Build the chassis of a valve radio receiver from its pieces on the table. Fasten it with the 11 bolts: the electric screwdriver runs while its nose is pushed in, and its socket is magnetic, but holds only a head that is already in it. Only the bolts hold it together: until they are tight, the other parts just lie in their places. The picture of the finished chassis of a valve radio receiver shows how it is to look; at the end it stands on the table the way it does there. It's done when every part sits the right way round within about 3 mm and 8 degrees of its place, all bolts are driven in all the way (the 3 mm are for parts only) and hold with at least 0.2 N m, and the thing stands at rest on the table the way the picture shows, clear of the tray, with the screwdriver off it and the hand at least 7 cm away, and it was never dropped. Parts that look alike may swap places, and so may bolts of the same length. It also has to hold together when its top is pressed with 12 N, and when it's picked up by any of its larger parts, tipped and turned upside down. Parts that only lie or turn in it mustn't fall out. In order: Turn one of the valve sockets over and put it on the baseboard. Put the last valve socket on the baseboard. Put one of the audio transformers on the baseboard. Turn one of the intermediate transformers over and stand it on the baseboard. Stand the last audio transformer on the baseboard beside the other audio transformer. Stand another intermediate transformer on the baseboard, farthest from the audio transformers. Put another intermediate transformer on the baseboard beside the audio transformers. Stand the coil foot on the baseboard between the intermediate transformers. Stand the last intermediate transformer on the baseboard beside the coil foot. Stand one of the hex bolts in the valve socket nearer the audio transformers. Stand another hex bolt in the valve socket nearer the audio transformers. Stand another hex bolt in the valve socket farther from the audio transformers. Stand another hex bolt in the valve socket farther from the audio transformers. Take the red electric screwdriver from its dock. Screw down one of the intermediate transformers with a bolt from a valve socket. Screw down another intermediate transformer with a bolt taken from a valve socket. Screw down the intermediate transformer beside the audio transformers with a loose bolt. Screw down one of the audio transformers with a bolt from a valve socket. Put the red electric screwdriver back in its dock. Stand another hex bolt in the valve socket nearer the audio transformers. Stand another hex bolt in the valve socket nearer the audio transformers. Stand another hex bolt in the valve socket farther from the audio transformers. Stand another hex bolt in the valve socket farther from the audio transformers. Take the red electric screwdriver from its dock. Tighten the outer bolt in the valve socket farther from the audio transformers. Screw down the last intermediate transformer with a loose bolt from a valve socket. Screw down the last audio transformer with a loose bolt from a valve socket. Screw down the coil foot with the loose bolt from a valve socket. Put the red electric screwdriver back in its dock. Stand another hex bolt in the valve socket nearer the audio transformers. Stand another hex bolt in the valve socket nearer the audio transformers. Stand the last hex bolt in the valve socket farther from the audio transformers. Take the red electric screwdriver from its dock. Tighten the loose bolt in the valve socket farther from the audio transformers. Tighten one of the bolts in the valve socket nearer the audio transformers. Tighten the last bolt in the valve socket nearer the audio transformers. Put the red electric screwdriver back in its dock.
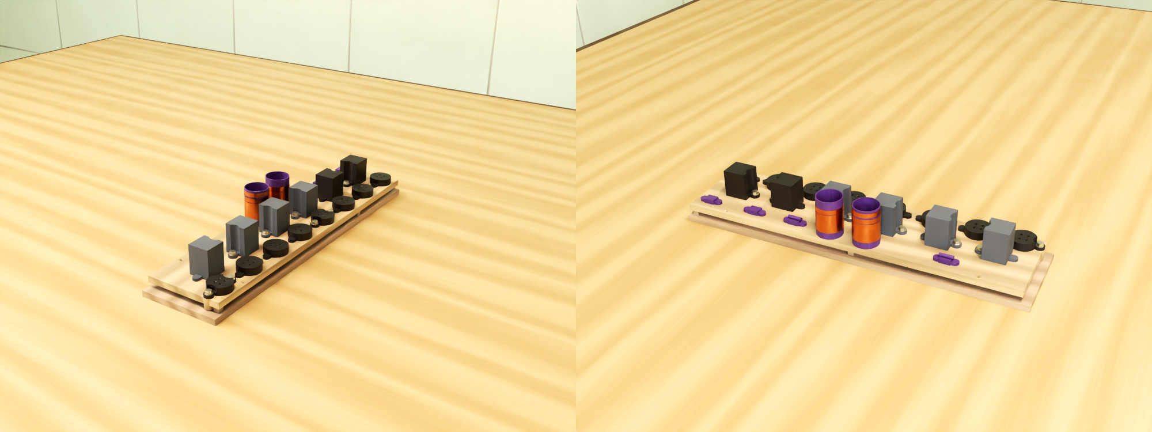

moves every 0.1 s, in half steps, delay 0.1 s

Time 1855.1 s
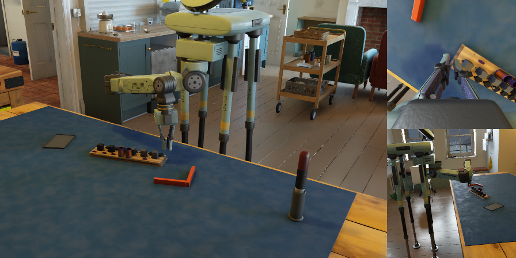C522 R479661599503599490403501474009e415619671

B504538500
B505540500
B505542500
B505542500
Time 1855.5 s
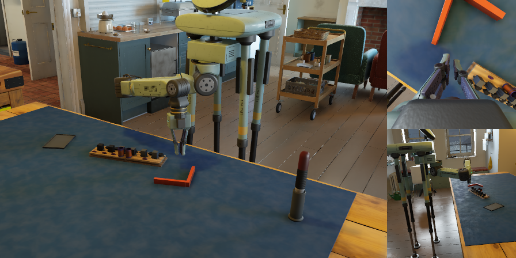C522 R492661588503599489403500474009e428619660

B505542500
B505543500
B505543500
B504542500
